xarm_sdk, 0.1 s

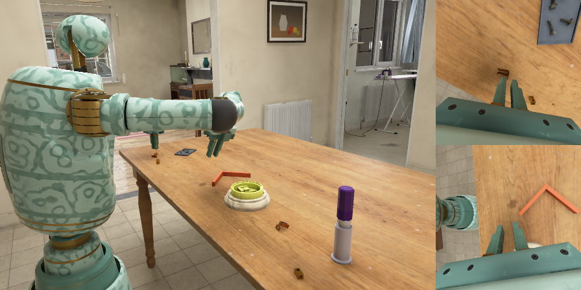R 513 -77 146, -20 33 -92, 98 14 -16, 20. L 472 463 61, -1 0 -100, 37 -93 0, 11. Base. Camera -36 -1077 486, 48 84 -26, 86 -51 -4
right.set_servo_cartesian([513.2, -76.9, 146.3, -170.4, -20.5, 95.0])
right.set_gripper_position(158)
left.set_servo_cartesian([471.6, 462.9, 61.3, -179.8, 0.2, 21.9])
left.set_gripper_position(86)
base.move(0.0, 0.0, 0.0)

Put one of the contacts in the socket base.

right.set_servo_cartesian([500.6, -30.0, 159.7, -157.4, -20.7, 69.3])
left.set_servo_cartesian([471.6, 462.9, 61.5, -179.8, 0.2, 22.0])
base.move(-0.1, 0.0, 0.0)
